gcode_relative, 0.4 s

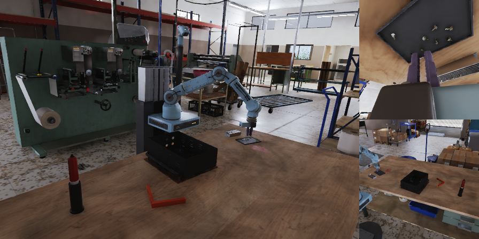R 643 195 43, 0 -1 -100, -59 -80 1, 10. Base. Camera 1346 -1223 559, -67 69 -28, 71 71 4

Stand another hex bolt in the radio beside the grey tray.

G91 G1 X-0.5 Y0.2 Z-6.2 A0.4 B-0.3 C1.0 S10.0
